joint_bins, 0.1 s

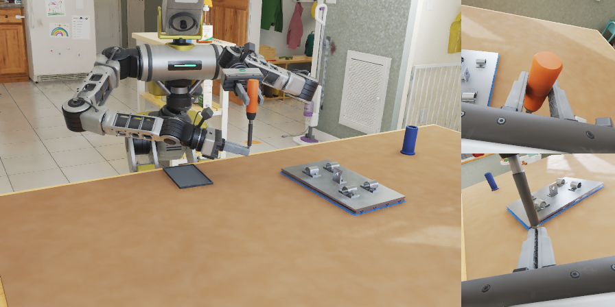R joints 66 32 -79 91 -64 18 -48, 528 63 836, 32 92 -24, 95 -33 0, 3. L joints 79 27 -66 118 21 -96 70, 538 74 985, 93 0 -38, 0 -100 0, 30. Torso joints 252. Base. Camera 1709 -435 1285, -88 34 -34, 34 94 4

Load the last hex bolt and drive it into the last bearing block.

123 125 137 121 134 140 114 1 128 128 128 128 128 128 128 46 128 128 128 128
